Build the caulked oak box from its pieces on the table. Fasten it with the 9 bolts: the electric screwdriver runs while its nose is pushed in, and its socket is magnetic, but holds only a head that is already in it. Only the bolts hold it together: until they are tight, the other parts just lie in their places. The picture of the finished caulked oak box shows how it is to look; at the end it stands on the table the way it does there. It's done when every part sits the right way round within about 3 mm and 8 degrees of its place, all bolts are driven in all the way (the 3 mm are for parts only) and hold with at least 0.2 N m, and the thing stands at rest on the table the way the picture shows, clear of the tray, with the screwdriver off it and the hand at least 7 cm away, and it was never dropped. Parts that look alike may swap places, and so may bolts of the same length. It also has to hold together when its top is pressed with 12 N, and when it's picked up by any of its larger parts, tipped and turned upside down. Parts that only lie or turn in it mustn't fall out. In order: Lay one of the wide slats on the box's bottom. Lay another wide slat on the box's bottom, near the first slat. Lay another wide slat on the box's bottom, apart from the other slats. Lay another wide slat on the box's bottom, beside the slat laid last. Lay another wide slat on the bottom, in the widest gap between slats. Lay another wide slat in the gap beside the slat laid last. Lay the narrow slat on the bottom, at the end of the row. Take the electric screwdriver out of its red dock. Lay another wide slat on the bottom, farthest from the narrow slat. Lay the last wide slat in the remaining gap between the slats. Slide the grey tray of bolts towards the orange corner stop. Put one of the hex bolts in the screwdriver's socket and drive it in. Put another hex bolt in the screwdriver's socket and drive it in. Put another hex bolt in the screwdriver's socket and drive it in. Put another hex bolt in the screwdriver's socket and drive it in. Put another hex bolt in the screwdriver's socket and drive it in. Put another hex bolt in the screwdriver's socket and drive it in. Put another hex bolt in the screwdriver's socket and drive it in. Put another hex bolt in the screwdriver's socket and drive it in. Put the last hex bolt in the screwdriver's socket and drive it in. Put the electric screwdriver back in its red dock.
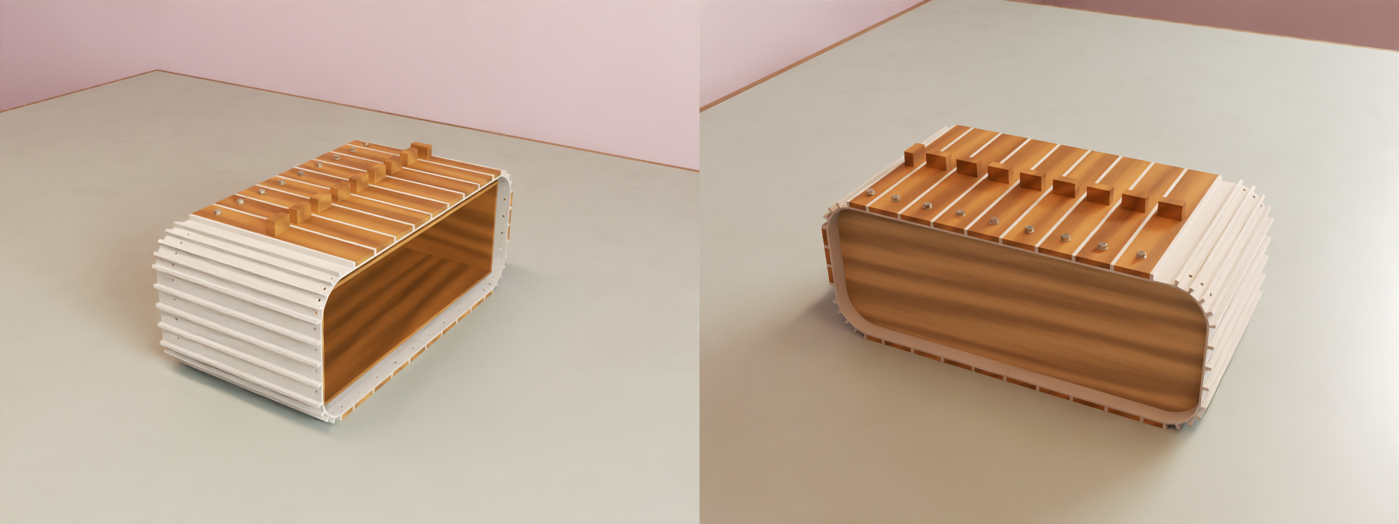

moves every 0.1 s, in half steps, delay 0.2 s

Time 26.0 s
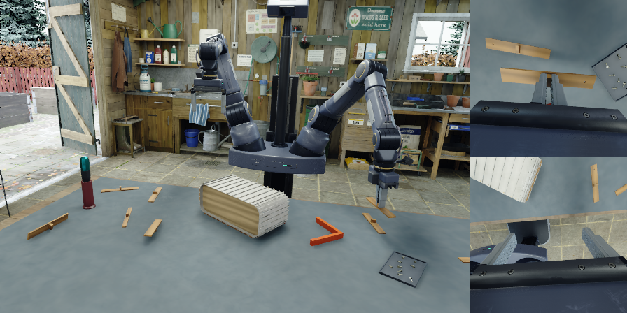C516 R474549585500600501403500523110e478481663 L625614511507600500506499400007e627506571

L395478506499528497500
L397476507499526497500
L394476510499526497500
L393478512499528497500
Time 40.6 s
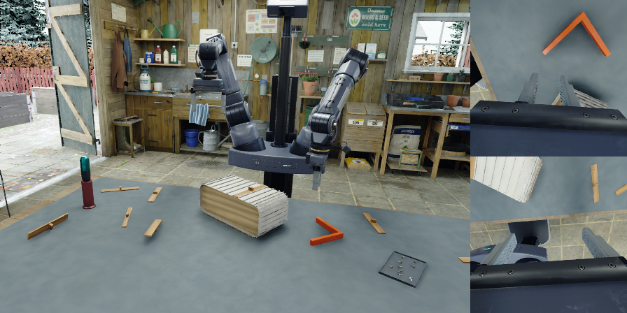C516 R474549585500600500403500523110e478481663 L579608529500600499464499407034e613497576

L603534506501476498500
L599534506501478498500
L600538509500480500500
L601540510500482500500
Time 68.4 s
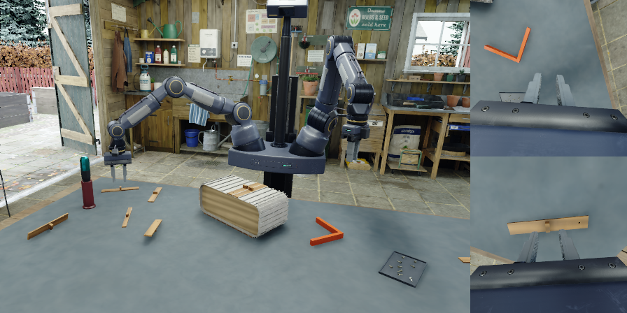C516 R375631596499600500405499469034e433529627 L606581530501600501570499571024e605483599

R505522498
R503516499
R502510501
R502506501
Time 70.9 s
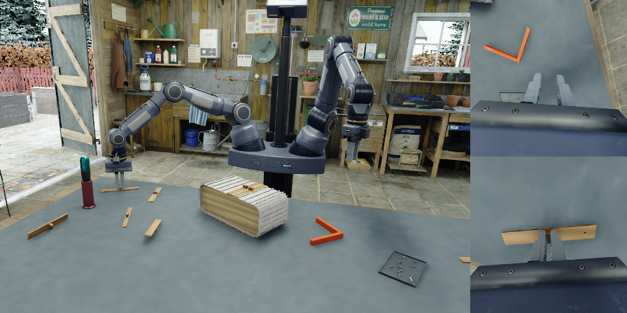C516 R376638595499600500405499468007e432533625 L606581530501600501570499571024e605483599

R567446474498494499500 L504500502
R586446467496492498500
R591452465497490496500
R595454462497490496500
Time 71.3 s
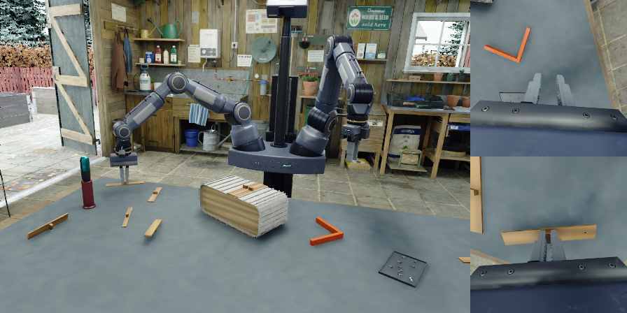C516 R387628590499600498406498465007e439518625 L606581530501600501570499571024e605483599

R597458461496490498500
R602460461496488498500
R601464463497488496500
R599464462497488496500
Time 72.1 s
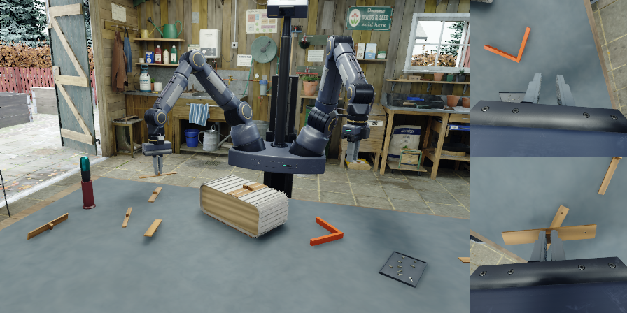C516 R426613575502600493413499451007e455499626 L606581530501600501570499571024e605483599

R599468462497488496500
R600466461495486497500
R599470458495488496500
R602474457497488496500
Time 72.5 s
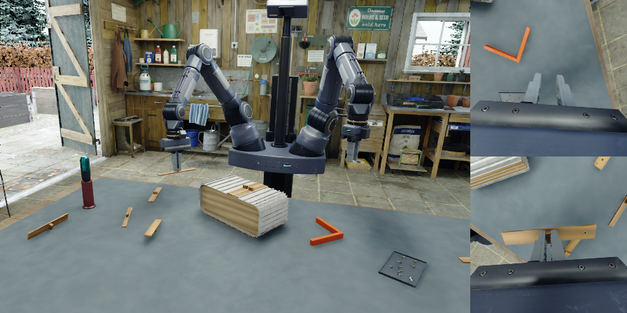C516 R447605566505599491418499443007e463494626 L606581530501600501570499571024e605483599

R602478457497488496500
R602480461496490498500
R604482462497490496500
R604486460497490496500
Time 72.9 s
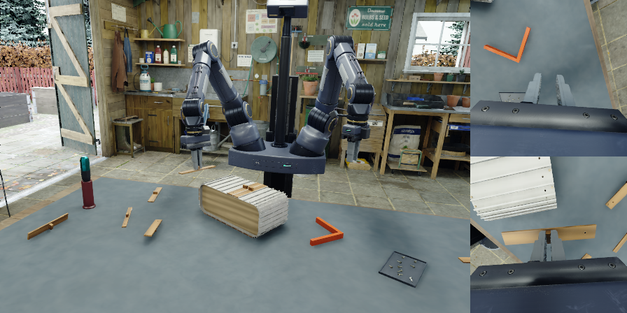C516 R469600556508599489423499436007e469492623 L606581530501600501570499571024e605483599

R597496463497492496500
R578508470496494498500
R553516481
R528520491498498499500
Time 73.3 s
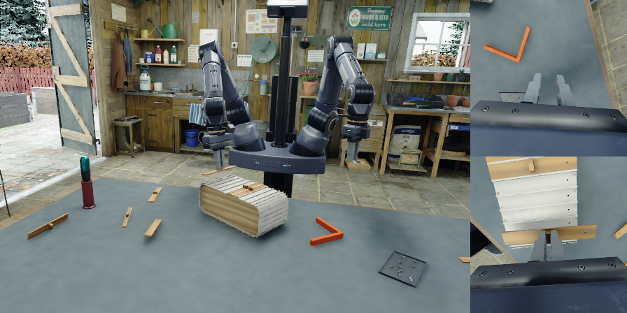C516 R491597548511599488428499431007e475492616 L606581530501600501570499571024e605483599

R510516498
hold
hold
hold
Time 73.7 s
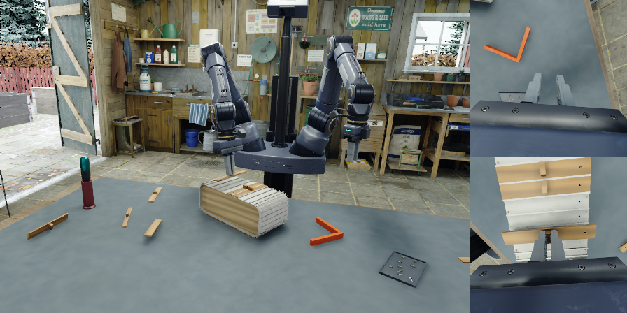C516 R499601545512599487429499429007e478494611 L606581530501600501570499571024e605483599

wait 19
R501502503
R500510504
R500518504
R498520504
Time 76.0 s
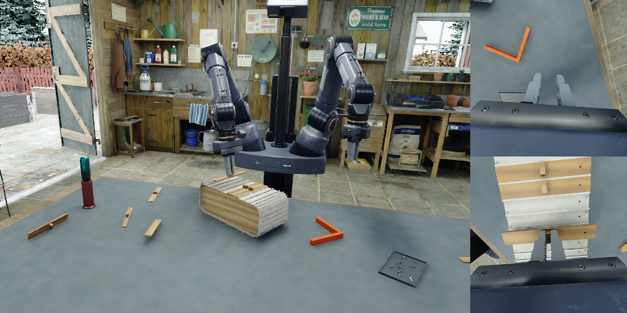C516 R498602545512598487429499429007e478494611 L606581530501600501570499571024e605483599

R499518502
R501514503
R501508503
R498504504
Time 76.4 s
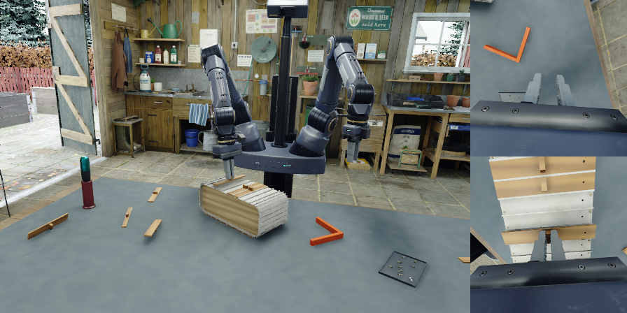C516 R498606545512598487429499429007e478495609 L606581530501600501570499571024e605483599

hold
R496500505
R496498505
R497498505503500504500
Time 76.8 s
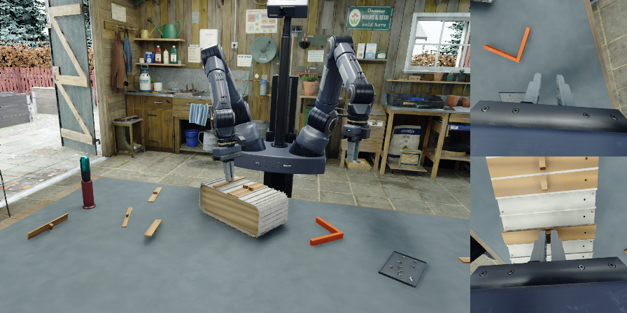C516 R498607545512598487429499429007e478496608 L606581530501600501570499571024e605483599

R498500504506500507500
R498502504510500511500
R499502502513500515500
R499502502514500513500
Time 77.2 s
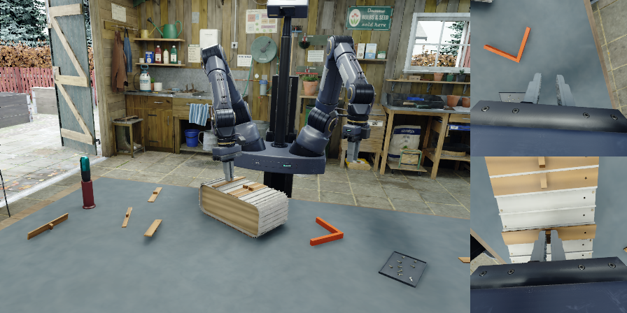C516 R498607546509599489429499429007e479496608 L606581530501600501570499571024e605483599

R499504502510500511500
R499504502506500507500
R501504503
hold
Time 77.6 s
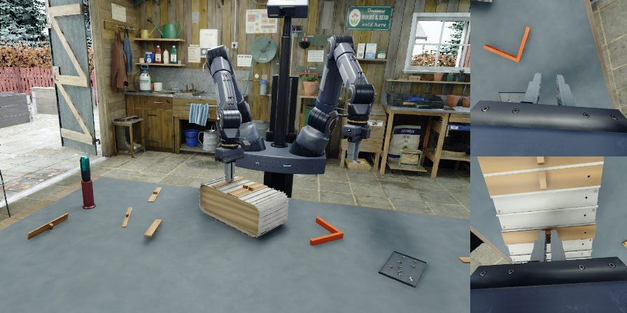C516 R498608545500600498429499429007e484497604 L606581530501600501570499571024e605483599

hold
hold
hold
hold
hold
R499500502
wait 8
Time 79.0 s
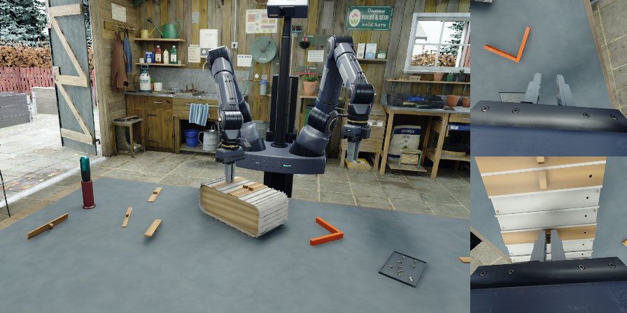C516 R498609545499600499429499429007e485497603 L606581530500600501570499571024e605483599

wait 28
R499500502500500500517
hold
hold
hold
hold
hold
R501498503
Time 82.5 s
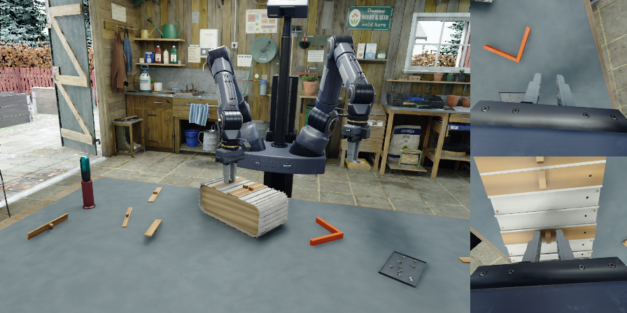C516 R498609545499600499429499429024e485497603 L606581530501600501570499571024e605483599

R501494503
R501486503
R501476503
R499466502
R482458509500498500500
R459456523500494500500
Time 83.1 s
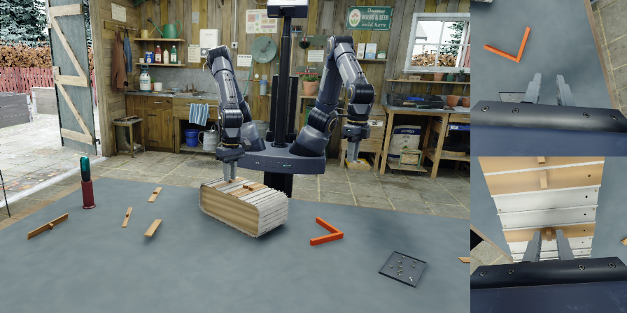C516 R498606546499600499429499429024e485496604 L606581530501600501570499571024e605483599

R433470535500488500500
R415492540500482500510
R403510543500478500500
R403520547500476500500
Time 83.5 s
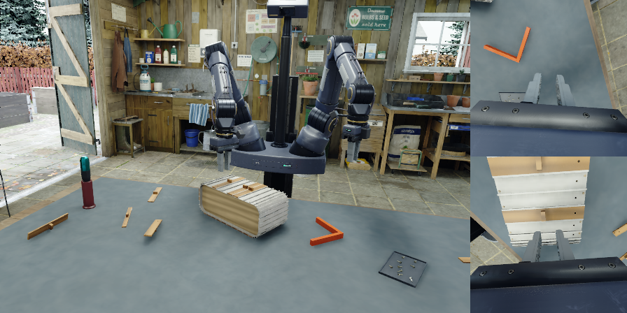C516 R490598549499600499433498426024e480492612 L606581530500600501570499571024e605483599

R404524550500474500500
R407526549502472501500
R407528547502470501500
R407530547500470500500
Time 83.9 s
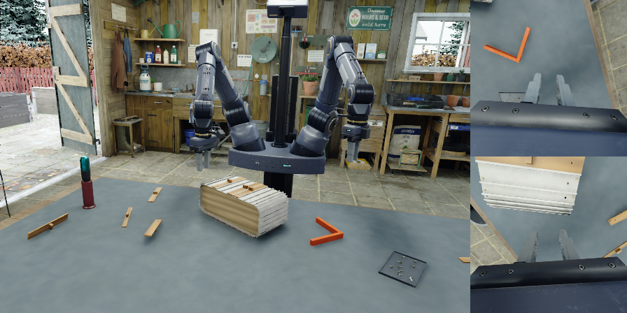C516 R469602559500600499447499415034e470492620 L606581530500600501570499571024e605483599

R407532547500472500500
R409534548499472502500
R408536546499470502500
R409538544500472500500
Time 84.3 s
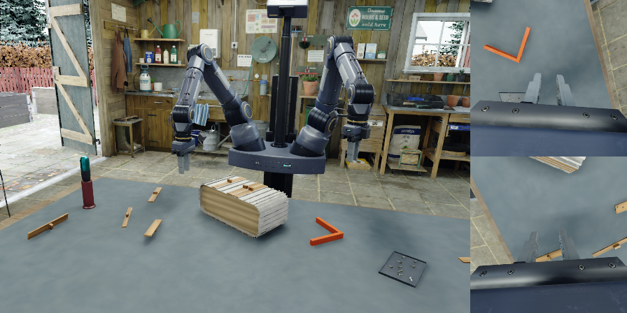C516 R449609569500600499466499406034e461495624 L606581530500600501570499571024e605483599

R410546542500474500500
R419554542499476502500
R435556536501480503500
R450554527501486503500
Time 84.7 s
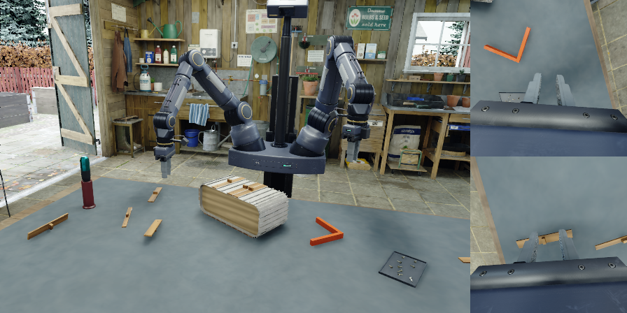C516 R429618578501600499487499401034e451502627 L606581530501600501570499571024e605483599

R471542515500492500500
R488528508
R498514504
R499504502499500502500
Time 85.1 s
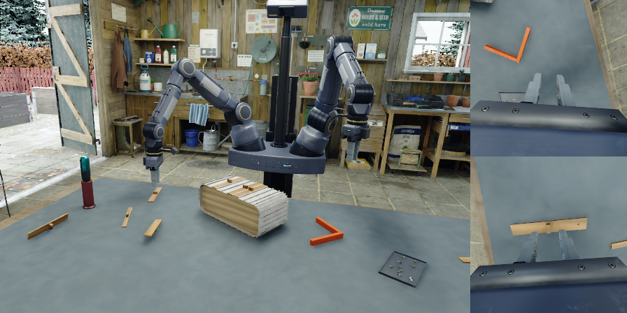C516 R418629584500600500498500400034e444511627 L606581530501600501570499571024e605483599

hold
hold
hold
hold
hold
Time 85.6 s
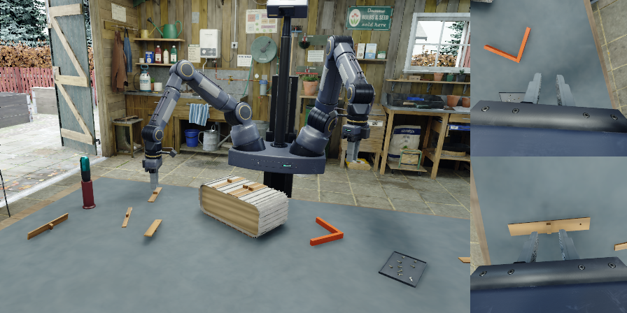C516 R417631584500600499498499400034e443512627 L606581530501600501570499571024e605483599

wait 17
R504506502
R504514502
R503522499
R502524501
R502522501
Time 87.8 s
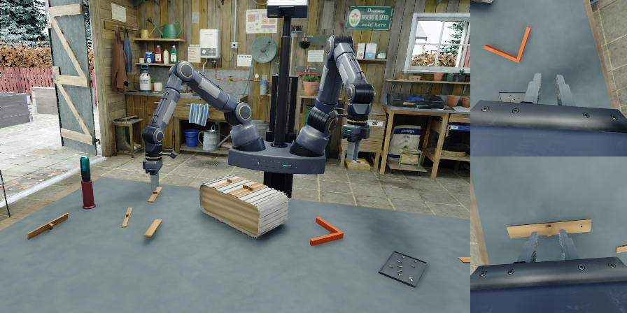C516 R418634584500600499498499400034e442513626 L606581530501600501570499571024e605483599

R502518501
R500512500
R501508503
R501504503
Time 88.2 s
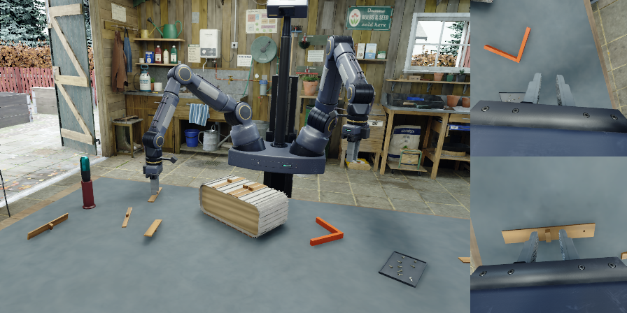C516 R418639584500600499498499400034e441516624 L606581530501600501570499571024e605483599

hold
hold
R502498501500500500466
hold
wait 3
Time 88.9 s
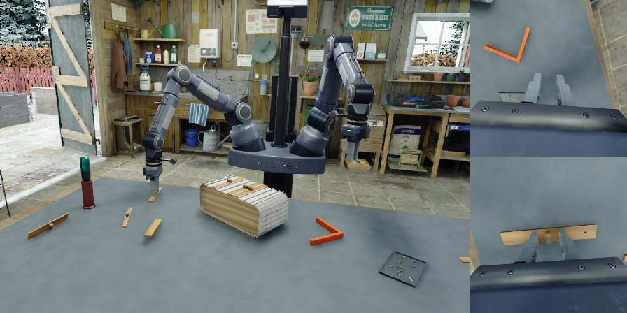C516 R418640584500600499498499400034e440517624 L606581530501600501570499571024e605483599

hold
hold
hold
hold
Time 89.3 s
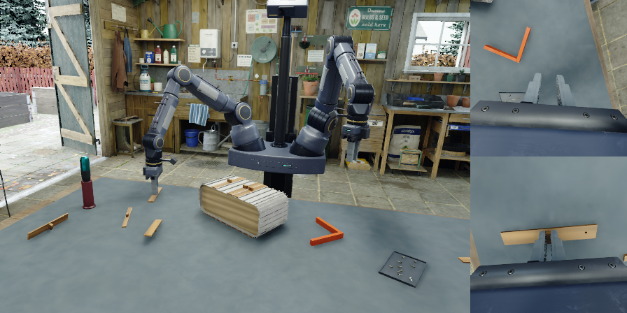C516 R418640584500600499498499400007e440517624 L606581530501600501570499571024e605483599

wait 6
R502496501
R502486501
R505470498
R518450495500504500500
R534432489501510498500
R553422481500516496500
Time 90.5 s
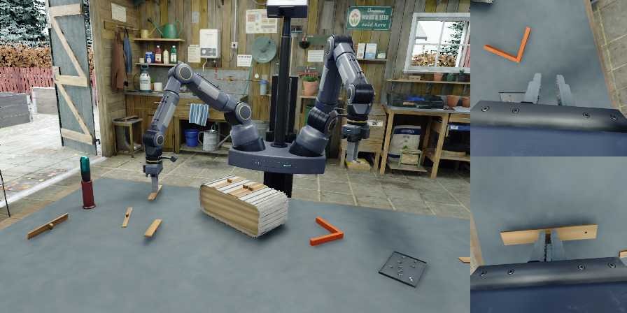C516 R418636583500600499498499400007e441515624 L606581530501600501570499571024e605483599

R566424471500520496500
R575434467500524496500
R580440465499526493500
R582450465499526493500
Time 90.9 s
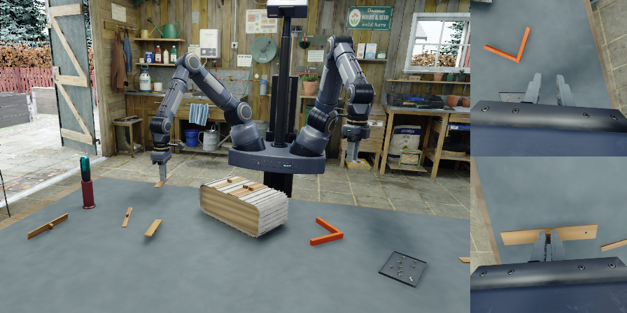C516 R430620578502600499485499401007e449504627 L606581530501600501570499571024e605483599

R582456465499526493500
R589456464497528492500
R589456466496528494500
R589462464496528494500
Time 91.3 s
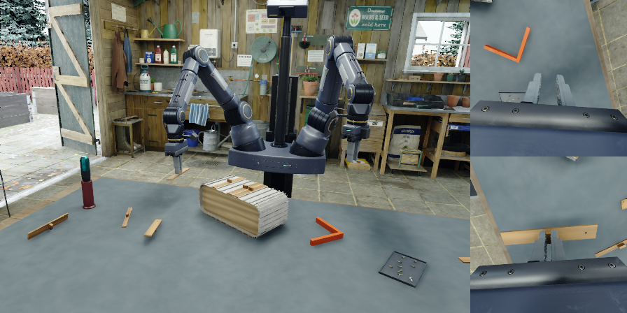C516 R448609570506600497465500406007e458497627 L606581530501600501570499571024e605483599

R589468460496528494500e536482484
R590472458496526494500
R592472459498526495500
R594480460498524495500
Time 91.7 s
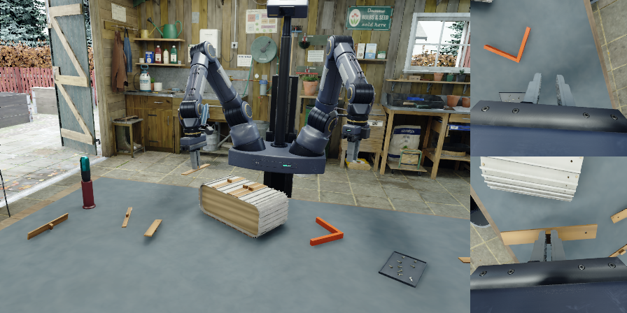C516 R467602562510599493447499416007e465492626 L606581530501600501570499571024e605483599

R592486459495522496500
R580502465497518496500
R561518473497512496500
R538524485498508499500
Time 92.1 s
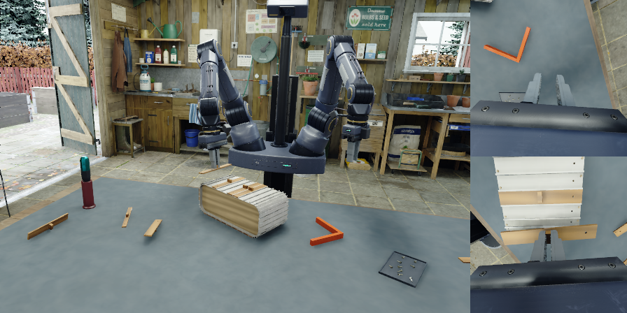C516 R486598553511599489433499426007e473490621 L606581530501600501570499571024e605482599

R513520495
R504512502498500499500
hold
hold
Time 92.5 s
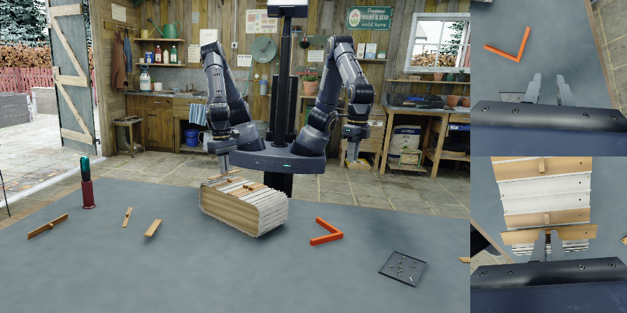C516 R493603550511599488429499429007e477492615 L606581530501600501570499571024e605482599

hold
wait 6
R501502503
R501510503502500501500
R501518503
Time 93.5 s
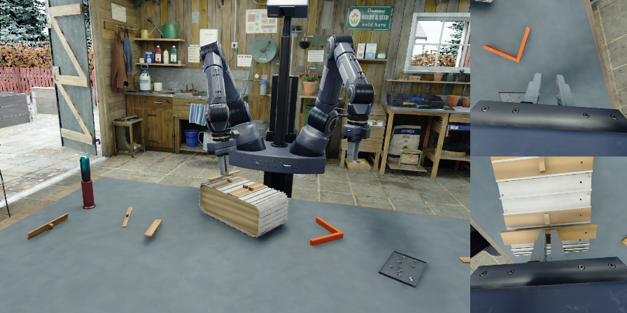C516 R493603550512598487429499429007e476492614 L606581530501600501570499571024e605482599

R501518503
R501516503
R499512502
R499506502
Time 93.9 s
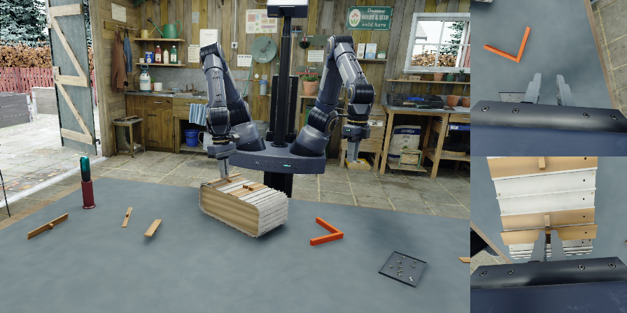C516 R493607550512599488429500429007e476493612 L606581530501600501570499571024e605482599

R498500504
R497498505
R496498505
R496498503501500503500
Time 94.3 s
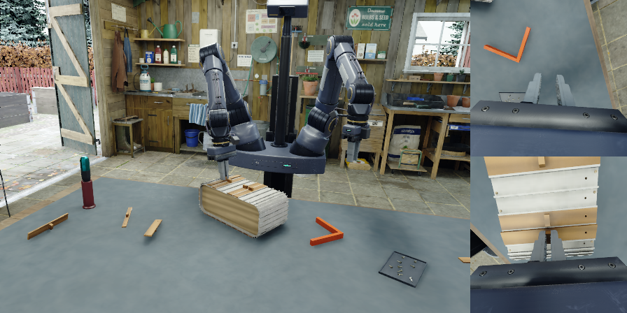C516 R493608551511599488429500429007e476494611 L606581530501600501570499571024e605482599

R498498504504500506500
R498500504507500508500
R498500504512500512500
R499502502513500515500
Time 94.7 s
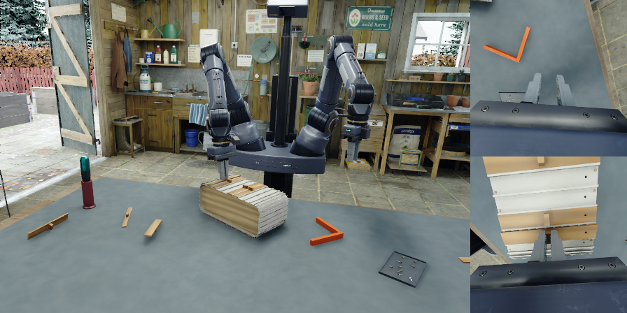C516 R492608551509599490429499429007e477494611 L606581530501600501570499571024e605482599

R501502503512500512500
R501502503509500509500
R502504501
hold
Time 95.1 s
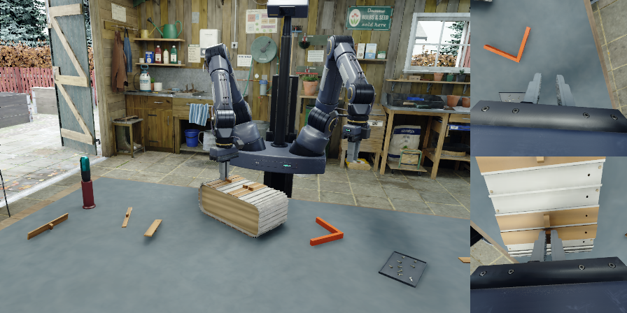C516 R493609551500600499430499429007e482495607 L606581530501600501570499571024e605482599

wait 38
R502500501500500500517
hold
hold
hold
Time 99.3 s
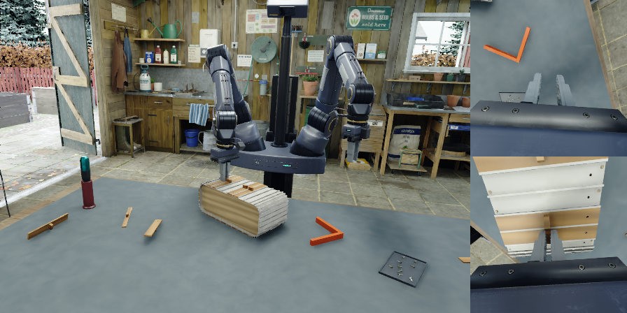C516 R493609551499600500430499429007e483495605 L606581530501600501570499571024e605482599

hold
hold
R498496504
R498490504
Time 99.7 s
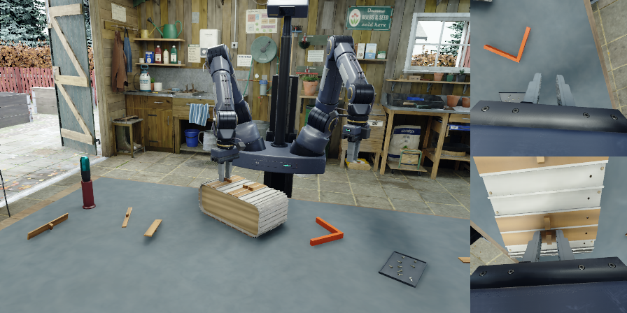C516 R493609550499600500430499429024e483495605 L606581530501600501570499571024e605482599

R499480502
R499470502
R499458502
R496440505
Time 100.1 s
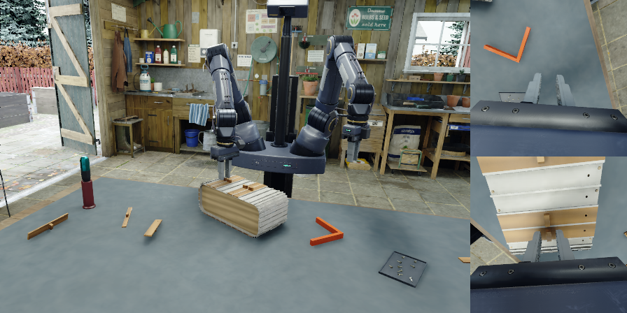C516 R493607551499600500430499429024e483495607 L606581530501600501570499571024e605482599

R487426509
R468424516
R448432522
R430448527
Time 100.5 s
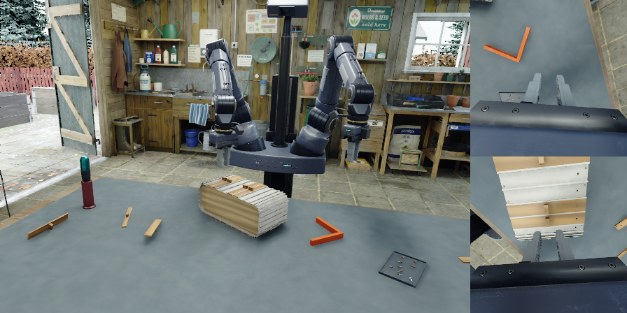C516 R491594552499600500430499429024e482490614 L606581530500600501570499571024e605482599

R419466533
R415480535
R419486537
R429486533
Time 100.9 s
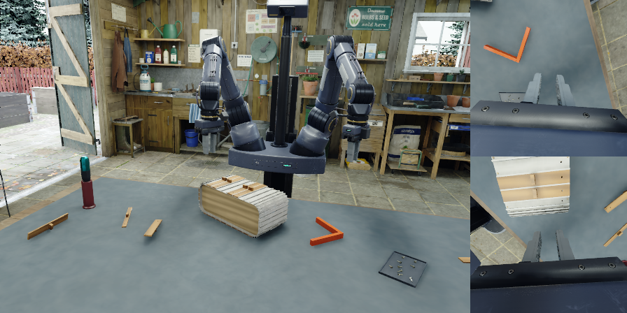C516 R473583558499600500430499429024e476486627 L606581530501600501570499571024e605482599

R447486524
R466488515
R481492509
R494494504
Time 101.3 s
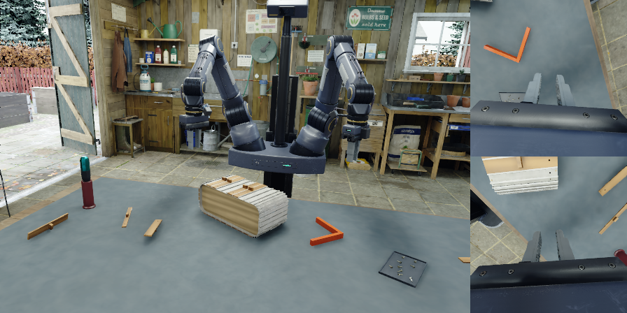C516 R461581563499600500430500429024e474486631 L606581530501600501570499571024e605482599

R499496502498502499500
hold
R501500503500500500500
hold
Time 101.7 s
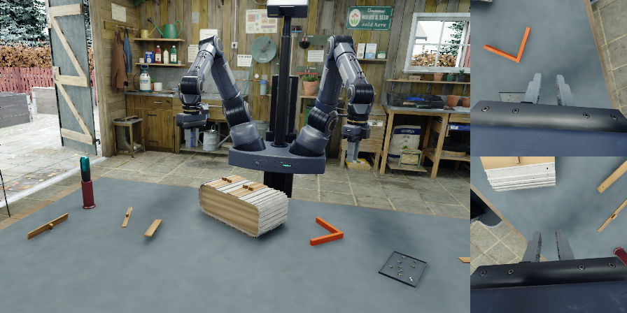C516 R460580564500600500429499429024e473485633 L606581530501600501570499571024e605482599

B498495505
B496487515
B493478525
B490469535
